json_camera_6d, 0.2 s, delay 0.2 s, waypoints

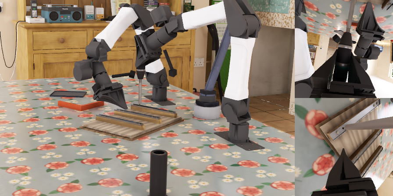R -84 32 1826, 43 88 -22, 50 -43 -75, 0. L -24 -125 1810, -64 37 68, -68 14 -72, 34. Camera 473, 2 -97 -22
{"right": {"position": [-0.084, 0.032, 1.826], "rotation": [0.755, -0.212, 0.620, 0.498, -0.428, -0.754], "gripper": 0.000}, "left": {"position": [-0.024, -0.125, 1.810], "rotation": [0.358, 0.919, -0.164, -0.684, 0.139, -0.716], "gripper": 0.034}}

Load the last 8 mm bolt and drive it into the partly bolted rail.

{"right": {"position": [-0.083, 0.031, 1.826], "rotation": [0.755, -0.221, 0.617, 0.494, -0.427, -0.757], "gripper": 0.000}, "left": {"position": [-0.024, -0.120, 1.812], "rotation": [0.360, 0.916, -0.176, -0.685, 0.132, -0.717], "gripper": 0.025}}
